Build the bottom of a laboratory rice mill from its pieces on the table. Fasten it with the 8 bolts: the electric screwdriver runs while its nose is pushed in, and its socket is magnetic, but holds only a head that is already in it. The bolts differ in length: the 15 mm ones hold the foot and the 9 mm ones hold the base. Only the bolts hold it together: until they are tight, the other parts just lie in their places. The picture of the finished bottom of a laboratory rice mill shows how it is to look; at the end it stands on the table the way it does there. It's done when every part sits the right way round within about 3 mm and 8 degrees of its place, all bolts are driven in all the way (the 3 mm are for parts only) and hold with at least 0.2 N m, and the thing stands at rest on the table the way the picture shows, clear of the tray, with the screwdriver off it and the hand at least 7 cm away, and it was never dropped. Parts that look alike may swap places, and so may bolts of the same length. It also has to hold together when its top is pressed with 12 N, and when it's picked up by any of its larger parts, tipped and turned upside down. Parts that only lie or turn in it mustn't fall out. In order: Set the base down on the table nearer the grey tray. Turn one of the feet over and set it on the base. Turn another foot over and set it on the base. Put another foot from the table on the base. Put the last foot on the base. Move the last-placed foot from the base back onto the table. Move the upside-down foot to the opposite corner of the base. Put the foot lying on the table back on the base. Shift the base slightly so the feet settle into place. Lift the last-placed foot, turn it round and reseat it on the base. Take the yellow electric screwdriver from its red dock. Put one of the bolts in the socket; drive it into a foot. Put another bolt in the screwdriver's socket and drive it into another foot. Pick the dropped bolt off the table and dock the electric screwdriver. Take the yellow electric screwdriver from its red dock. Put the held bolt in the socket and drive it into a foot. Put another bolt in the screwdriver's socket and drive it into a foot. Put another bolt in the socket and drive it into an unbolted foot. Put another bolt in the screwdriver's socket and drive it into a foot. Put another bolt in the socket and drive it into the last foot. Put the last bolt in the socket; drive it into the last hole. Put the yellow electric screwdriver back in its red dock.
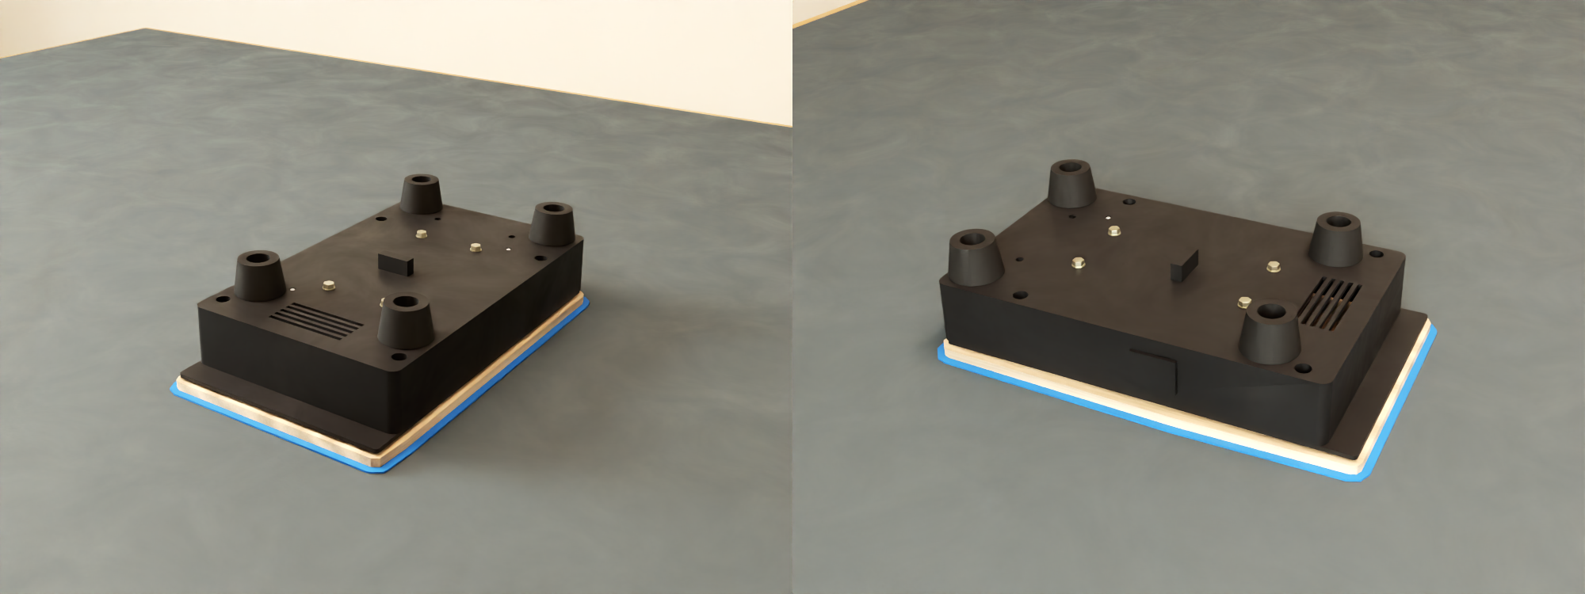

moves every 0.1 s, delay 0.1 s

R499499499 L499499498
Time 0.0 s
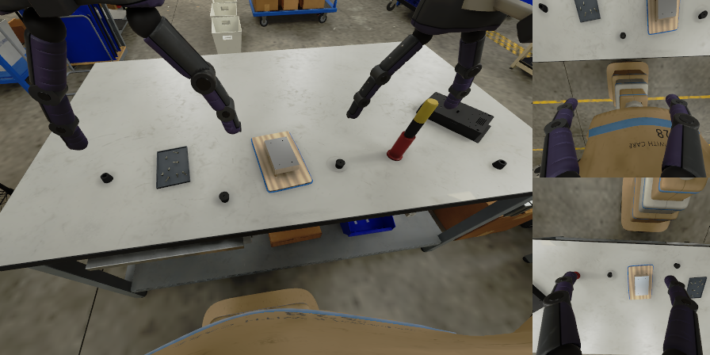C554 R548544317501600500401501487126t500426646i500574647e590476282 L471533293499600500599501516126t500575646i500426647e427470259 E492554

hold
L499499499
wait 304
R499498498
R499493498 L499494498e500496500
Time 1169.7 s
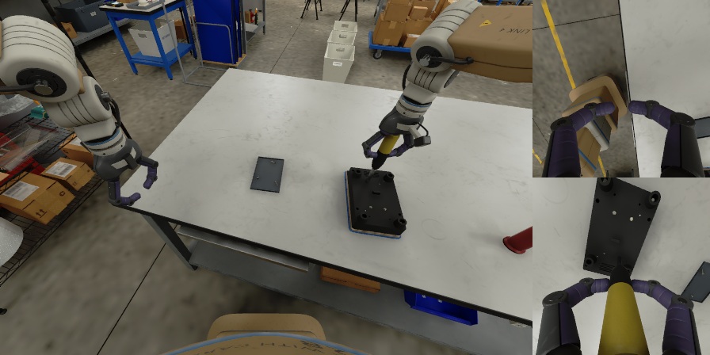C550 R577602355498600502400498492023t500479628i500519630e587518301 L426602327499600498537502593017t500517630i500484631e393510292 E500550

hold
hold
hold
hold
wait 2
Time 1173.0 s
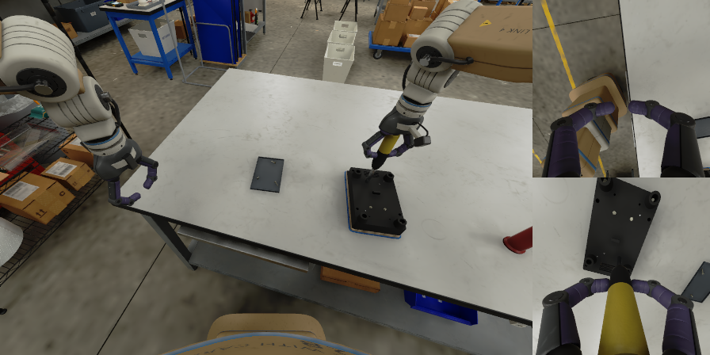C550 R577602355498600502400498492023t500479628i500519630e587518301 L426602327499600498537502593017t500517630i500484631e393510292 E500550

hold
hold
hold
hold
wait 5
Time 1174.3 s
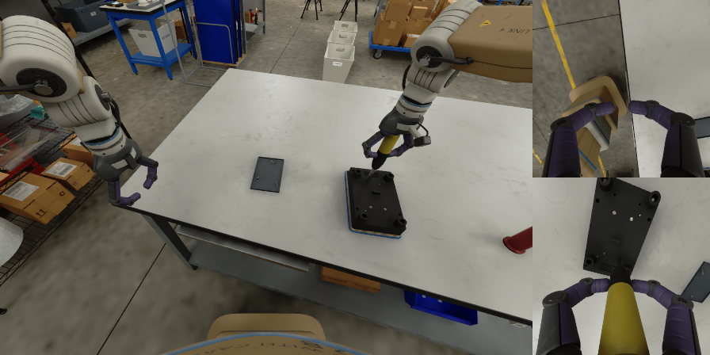C550 R577602355498600502400498492023t500479628i500519630e587518301 L426602327499600498537502593017t500517630i500484631e393510292 E500550

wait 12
R500505498
R500503498
R500500498
R500497498
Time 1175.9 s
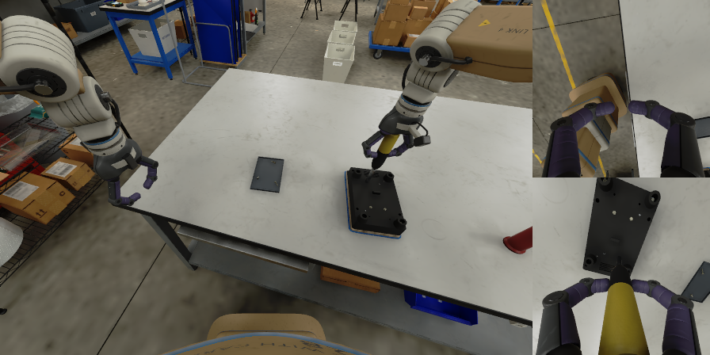C550 R577602355498600501400498492023t500479629i500519630e586518301 L426602327499600498537502593017t500517630i500484631e392510292 E500550

R500495497499500500500
R499492497
R500487498
R500480498i500471479
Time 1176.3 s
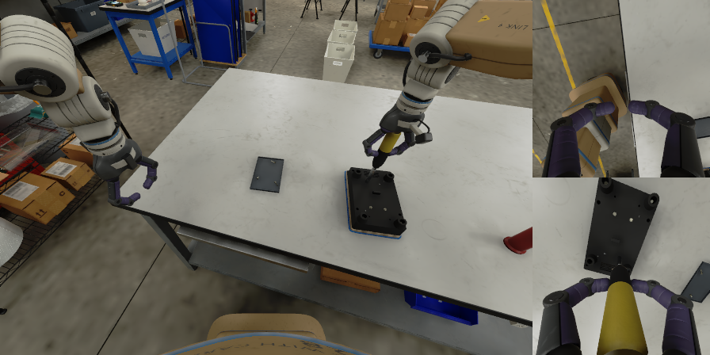C550 R576600355498600500400498492023t500479630i500518631e585517300 L426602327499600498537502593017t500517630i500484631e392510291 E500550

R500478497
R500479497
R500483497
R500489496
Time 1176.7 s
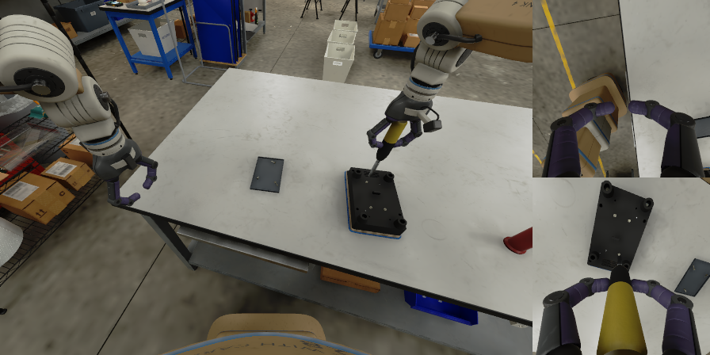C550 R576592355498600501400498492023t500479630i500518630e584513300 L426602327499600498537502593017t500517630i500484631e392510292 E500550

hold
hold
hold
hold
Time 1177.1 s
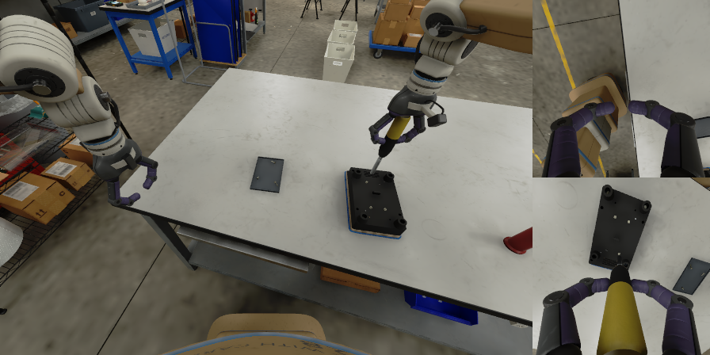C550 R576589355498600500400498492023t500479630i500518630e583511299 L426602327499600498537502593017t500517630i500484631e392510291 E500550

hold
B500500496
B500500487
B499500475
B499500462
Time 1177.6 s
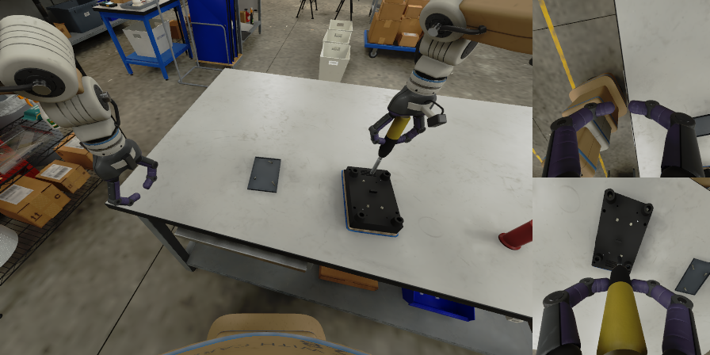C550 R576589355498600500400498492023t500479630i500518630e583511300 L426602327500600498537502593017t500517630i500484631e392510290 E500550

B499500452
Rt500519488 B498500442
B498500435
B498500429
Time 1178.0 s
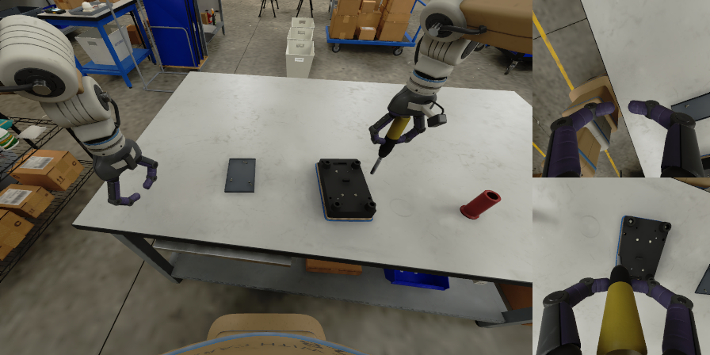C550 R576589355498600500400498492023t500479630i500518630e582511301 L426602327499600498537502593017t500517630i500484631e391510289 E500550

B498500423
B498500422
B498500423
B498500425
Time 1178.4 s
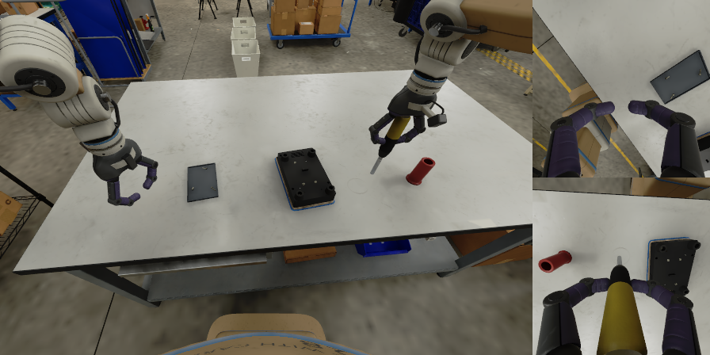C550 R576589355498600500400498492023t500479630i500518630e581511302 L426602327499600498537502593017t500517630i500484631e390510288 E500550

B499499430
Ri500471480 B499499437
B498500443
B498500454
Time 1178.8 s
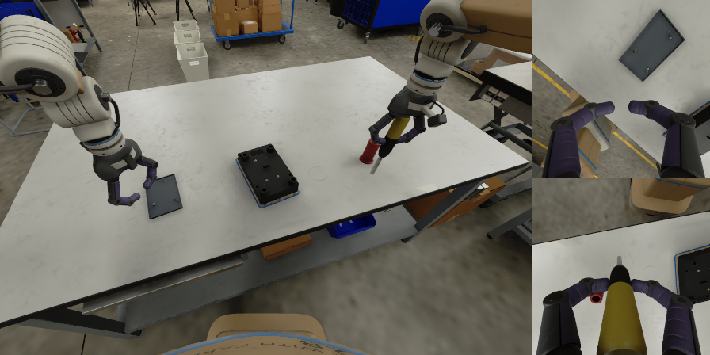C550 R576589355498600500400498492023t500479630i500518630e582511301 L426602327499600498537503593017t500517630i500484631e391510289 E500550

B499500464
B500500476
B500500489
hold
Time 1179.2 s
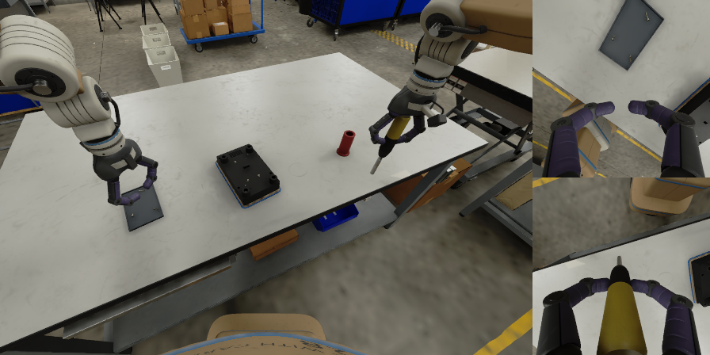C550 R576589355498600501400498492023t500479630i500518630e583511300 L426602327499600498537502593017t500517630i500484631e392510291 E500550

hold
hold
hold
hold
hold
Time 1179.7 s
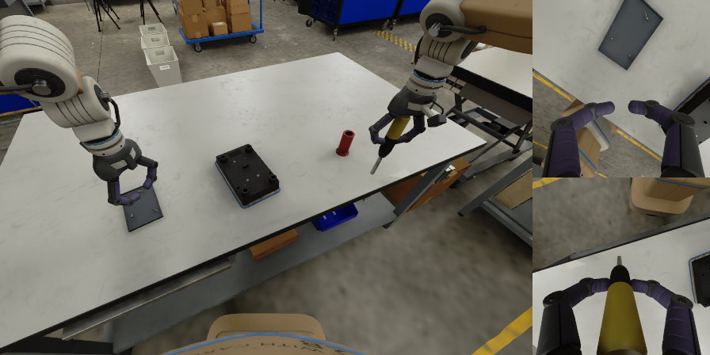C550 R576589355498600500400498492023t500479630i500518630e583511299 L426602327499600498537502593017t500517630i500484631e392510292 E500550

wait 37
Rt500520487
hold
hold
hold
hold
hold
hold
hold
hold
hold
hold
hold
hold
hold
hold
hold
hold
hold
hold
hold
hold
hold
hold
R498498497500500502500 L498500501500499500500
R494497496500501504500 L494503505500498500500
R488496493500503509500i500471481 L487509512500495500500
R482495491499504513500 L480514519501493500500
